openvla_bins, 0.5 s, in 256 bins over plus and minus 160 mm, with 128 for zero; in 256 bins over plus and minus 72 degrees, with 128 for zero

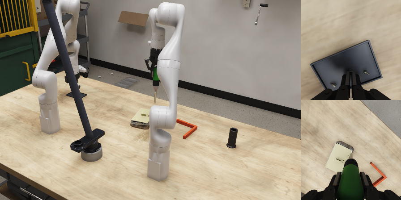R 33 -149 1737, -4 90 44, 99 -2 14, 36. L -486 -50 2056, -2 89 45, 61 37 -70, 2. Camera 917, 2 -89 -45

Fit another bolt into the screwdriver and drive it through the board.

128 128 128 128 128 128 77 143 114 115 126 134 127 0
